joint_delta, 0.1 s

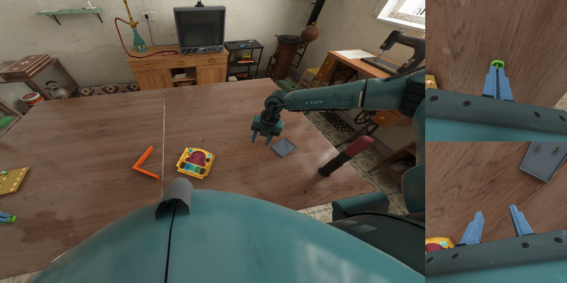R joints 94 53 -121 95 -90 62 74, 460 -304 88, 0 0 -100, -53 -85 0, 48. L joints 58 71 -92 40 -70 62 -126, 352 689 25, 0 0 -100, -100 0 0, 2. Torso joints 418. Base. Camera 104 -15 581, 62 -12 -77, -20 -98 0

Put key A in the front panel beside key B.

L509510500515492505508498 B500500500
